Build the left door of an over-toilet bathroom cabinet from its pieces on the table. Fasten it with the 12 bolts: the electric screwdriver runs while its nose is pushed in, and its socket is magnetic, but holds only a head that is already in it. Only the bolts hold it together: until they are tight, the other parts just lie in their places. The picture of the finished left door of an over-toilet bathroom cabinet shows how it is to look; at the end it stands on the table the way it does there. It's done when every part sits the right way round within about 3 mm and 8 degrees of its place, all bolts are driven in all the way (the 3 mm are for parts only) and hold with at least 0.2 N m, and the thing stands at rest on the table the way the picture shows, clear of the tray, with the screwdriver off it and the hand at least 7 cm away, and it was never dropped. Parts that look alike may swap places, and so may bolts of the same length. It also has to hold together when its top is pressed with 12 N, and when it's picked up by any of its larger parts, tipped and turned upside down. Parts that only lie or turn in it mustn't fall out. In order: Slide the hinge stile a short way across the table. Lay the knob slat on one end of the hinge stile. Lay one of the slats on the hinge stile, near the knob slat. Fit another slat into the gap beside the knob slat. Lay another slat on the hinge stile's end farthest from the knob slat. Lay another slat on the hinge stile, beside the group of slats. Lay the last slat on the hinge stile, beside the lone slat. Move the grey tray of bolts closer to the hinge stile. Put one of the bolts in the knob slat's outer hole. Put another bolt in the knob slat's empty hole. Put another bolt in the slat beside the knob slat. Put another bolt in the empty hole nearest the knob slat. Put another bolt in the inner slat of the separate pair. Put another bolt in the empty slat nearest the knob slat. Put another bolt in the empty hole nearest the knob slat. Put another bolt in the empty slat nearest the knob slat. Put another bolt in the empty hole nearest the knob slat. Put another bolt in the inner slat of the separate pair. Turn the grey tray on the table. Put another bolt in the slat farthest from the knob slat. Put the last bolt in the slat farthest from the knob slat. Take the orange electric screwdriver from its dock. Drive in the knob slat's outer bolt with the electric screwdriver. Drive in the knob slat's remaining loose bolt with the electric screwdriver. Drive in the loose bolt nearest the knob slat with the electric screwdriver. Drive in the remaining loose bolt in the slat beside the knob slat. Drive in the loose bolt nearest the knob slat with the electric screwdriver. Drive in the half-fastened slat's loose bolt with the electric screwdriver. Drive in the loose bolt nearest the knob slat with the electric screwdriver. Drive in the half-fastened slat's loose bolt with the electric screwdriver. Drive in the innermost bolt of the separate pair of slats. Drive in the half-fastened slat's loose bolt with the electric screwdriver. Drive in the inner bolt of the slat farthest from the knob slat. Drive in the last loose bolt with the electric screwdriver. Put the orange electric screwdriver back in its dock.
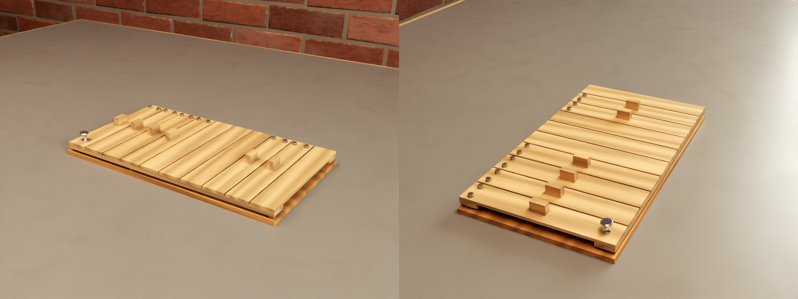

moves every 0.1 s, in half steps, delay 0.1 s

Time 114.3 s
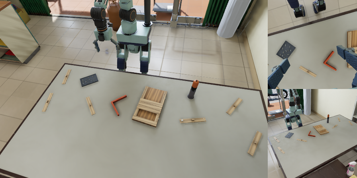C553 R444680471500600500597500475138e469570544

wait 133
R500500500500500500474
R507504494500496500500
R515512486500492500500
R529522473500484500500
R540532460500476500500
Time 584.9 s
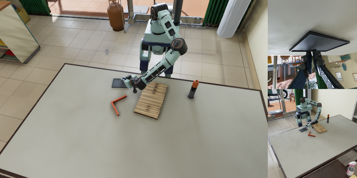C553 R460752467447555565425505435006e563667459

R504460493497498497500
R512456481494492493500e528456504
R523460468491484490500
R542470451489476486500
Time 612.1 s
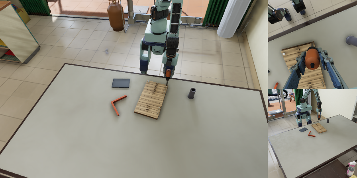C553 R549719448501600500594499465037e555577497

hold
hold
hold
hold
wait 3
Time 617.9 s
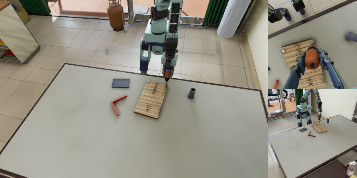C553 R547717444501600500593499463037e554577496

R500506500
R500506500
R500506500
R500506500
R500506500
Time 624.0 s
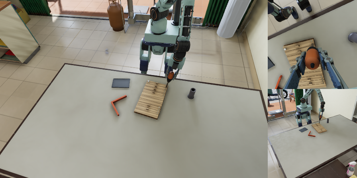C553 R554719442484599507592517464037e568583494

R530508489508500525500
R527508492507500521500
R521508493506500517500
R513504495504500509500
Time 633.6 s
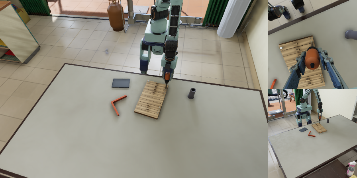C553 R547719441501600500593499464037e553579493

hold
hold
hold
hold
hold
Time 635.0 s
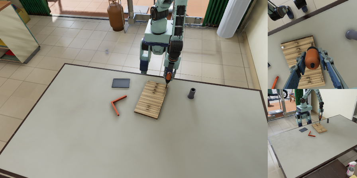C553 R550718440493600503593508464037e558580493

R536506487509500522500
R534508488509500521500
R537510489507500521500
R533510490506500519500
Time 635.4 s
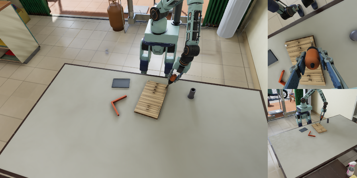C553 R557720437473596511589530465037e574589491

R527510492506500515500
R517506494504500507500
R510500498502500501500
R500492502499500496500
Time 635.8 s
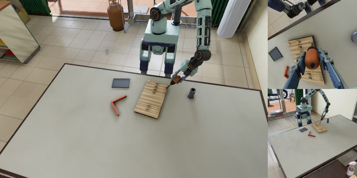C553 R562721436461591515585542467037e585598489

R495482503498500492500
R490478502498500492500
R490484500499500494500
R485488499496500491500
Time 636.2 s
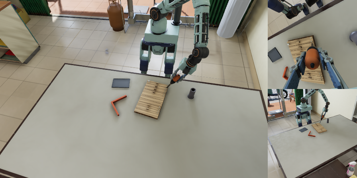C553 R560718436466593514587537467037e582594490

R476486495492500485500
R460484495490500476500
R452484495488500468500
R450488497490502467500
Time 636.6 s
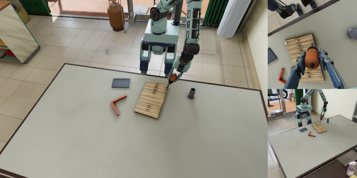C553 R554716435480598508591522465037e572587492

R454492498491502471500
R467496498491500479500
R479496499493500487500
R489496498497500495500
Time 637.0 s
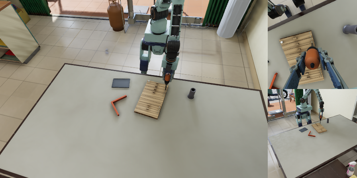C553 R545714435500600500593500464037e553579493

R498498500500500498500
hold
hold
R498498500
hold
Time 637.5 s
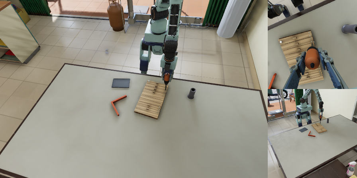C553 R545714435501600500593499464037e552579493

hold
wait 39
R500500502
R505504511
R506508517
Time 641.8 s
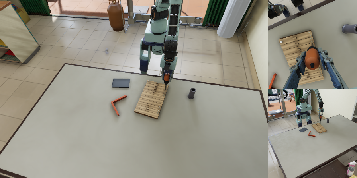C553 R545715435501600500593499464037e552579493

R505506511
R503506503
R501506498
R500504498
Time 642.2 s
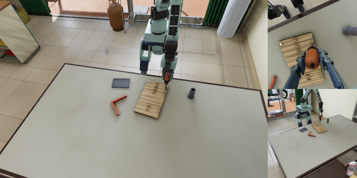C553 R546717437501600500593499464037e553579493

hold
hold
hold
hold
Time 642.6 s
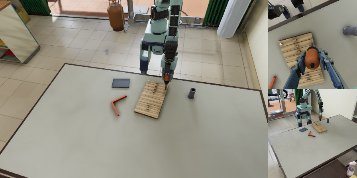C553 R546717437501600500593499464037e553579492

hold
R500504500
hold
R500506500
hold
R500506500
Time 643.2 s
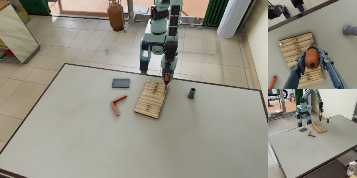C553 R546717437501600500593499464037e553579492

R500508500
hold
R500506502501500498500
R503506503
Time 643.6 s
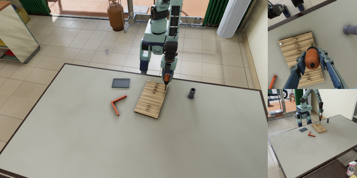C553 R545717436500600500593500464037e553580492

hold
hold
hold
hold
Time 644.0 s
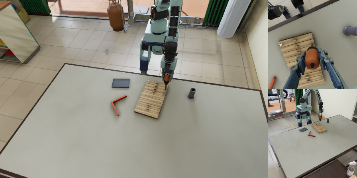C553 R545718437501600501593499464037e552580491

Re491500498
hold
hold
R502506500
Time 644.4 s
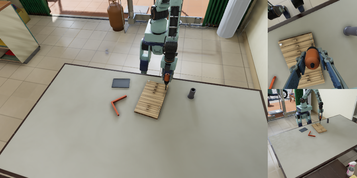C553 R545718437501600501593499464037e551580491

hold
R502506500
R500506500
R500508500
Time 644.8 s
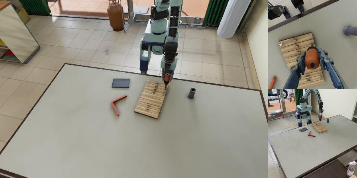C553 R546718437501600501593500464037e552580491

hold
hold
R502506500
hold
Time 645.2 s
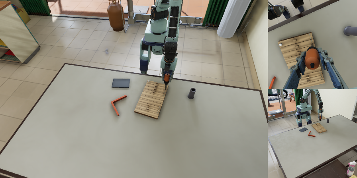C553 R545718437501600501593499464037e552580491

hold
R500508500
hold
hold
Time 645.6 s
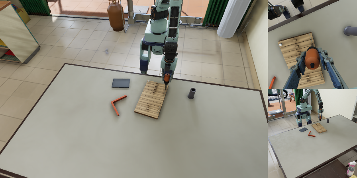C553 R545718437501600501593499464037e551580491

R502506500
hold
R502508500
hold
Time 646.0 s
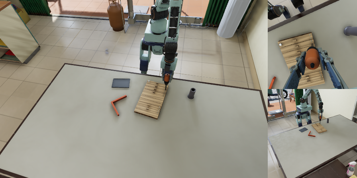C553 R546718437501600501593500464037e552580491

hold
hold
hold
hold
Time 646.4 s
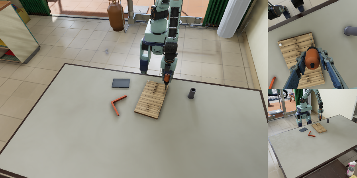C553 R546719437501600501593500464037e552580491

R500508500
hold
hold
hold
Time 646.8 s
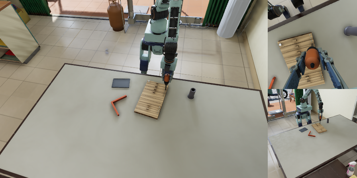C553 R545719437501600501593499464037e551580490

hold
R502508500
hold
hold
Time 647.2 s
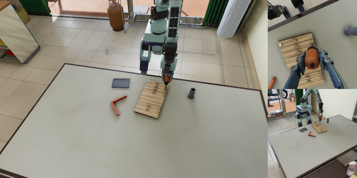C553 R546719437501600501593499464037e552581490

hold
hold
hold
R502508500
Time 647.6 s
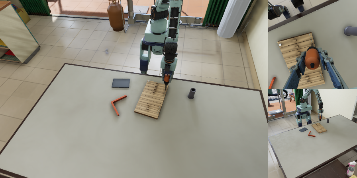C553 R546719437501600501593499464037e552581490

hold
hold
R500508500
hold
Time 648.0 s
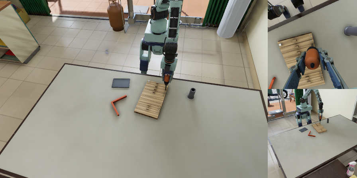C553 R546719437501600501593500464037e552581490

hold
hold
R502508500
hold
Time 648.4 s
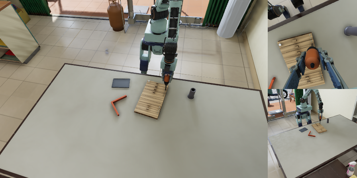C553 R545719437501600501593499464037e551581490

hold
hold
hold
hold
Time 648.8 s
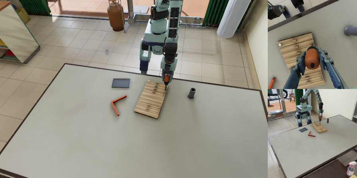C553 R546719437501600501593499464037e552581490

hold
hold
hold
hold
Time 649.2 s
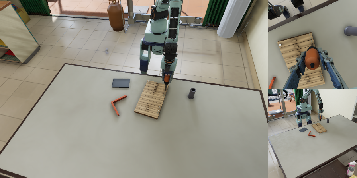C553 R546719437501600501593499464037e552581490

hold
hold
hold
hold
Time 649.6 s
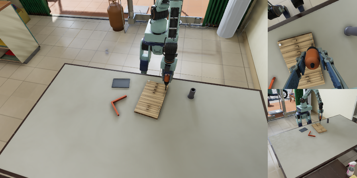C553 R546719437501600501593499464037e552581490

hold
hold
R506500499501500504500
R514496497502500508500
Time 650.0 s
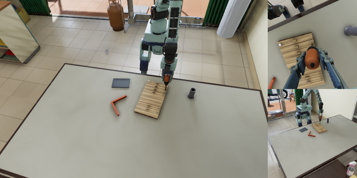C553 R546719437501600501593500464037e552581490

R523502495504500516500
R529506491506500519500
R533508490509500522500
R535510490509500522500
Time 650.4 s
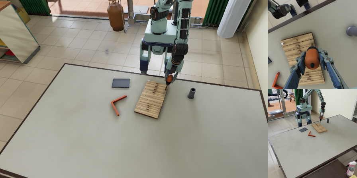C553 R552719435483598507591518464037e567586489

R534512488509500522500
R532512488509500522500
R528510489508500519500
R521508493505498513500
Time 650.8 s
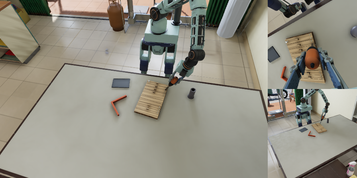C553 R558721432464592515586539466037e580597486

R514504497501498506500
R508498498500500500500
R500488500499502494500
R492482502496500491500
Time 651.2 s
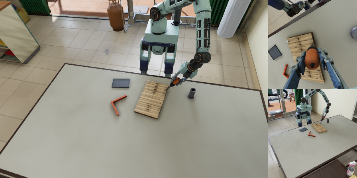C553 R560720431462591516585541467037e582598486

R490482502496500493500
R490486502499500494500
R484484500497500488500
R471482501494500481500
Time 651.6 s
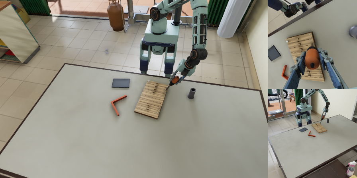C553 R557717432469594513588533466037e577592488

R457482500489500472500
R451486499488500468500
R453490501489500470500
R459494499490500474500
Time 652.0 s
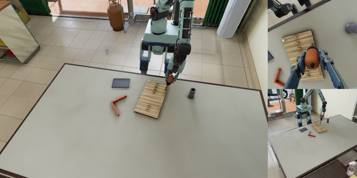C553 R547715432491600504593510464037e559582490

R473494500494500481500
R485496499495500489500
R494498499
hold
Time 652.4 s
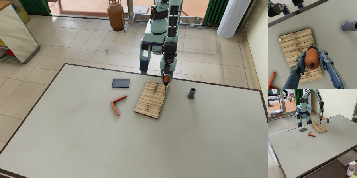C553 R543714431501600500593499464037e551580491

hold
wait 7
R500498502
R505504511
R508510517
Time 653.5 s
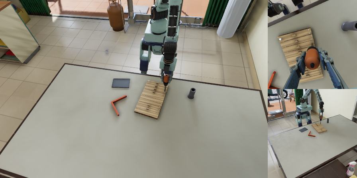C553 R543714431501600500593499464037e551580491

R505510513
R501508504
R500506500
R500504500
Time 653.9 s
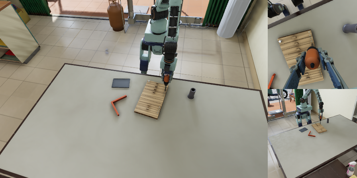C553 R544717434501600500593499464037e551580491

hold
hold
hold
hold
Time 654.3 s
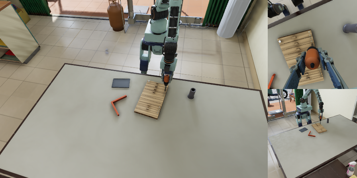C553 R544717434501600500593499464037e551580490

hold
hold
R500506500
hold
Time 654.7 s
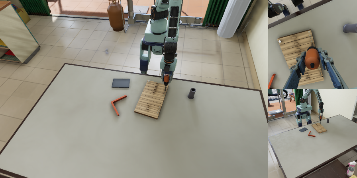C553 R544717434501600500593499464037e551580490

R500506500
R500506502
R500508502
hold
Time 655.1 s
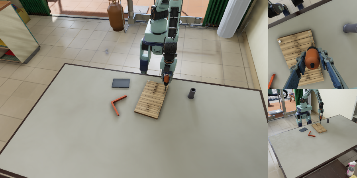C553 R544717434501600500593499464037e551581490

hold
R500506500
hold
hold
